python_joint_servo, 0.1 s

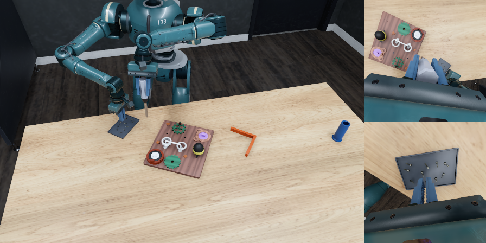R joints 78 31 -94 101 -102 81 -5, 434 -101 53, 0 0 -100, 97 -24 0, 7. L joints 118 22 -102 90 -82 81 -111, 528 62 314, 34 0 -94, 5 -100 1, 28. Torso joints 356. Base. Camera 1373 361 1044, -69 -11 -72, -15 99 -1
right.servo_j([1.354, 0.545, -1.649, 1.755, -1.787, 1.422, -0.095])
right.gripper.move(0.007)
left.servo_j([2.061, 0.381, -1.788, 1.567, -1.438, 1.408, -1.932])
left.gripper.move(0.028)
torso.move(0.356)
base.move(0.000, 0.000, 0.000)

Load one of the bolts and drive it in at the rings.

right.gripper.move(0.008)
left.servo_j([2.060, 0.368, -1.786, 1.558, -1.441, 1.413, -1.970])
left.gripper.move(0.000)
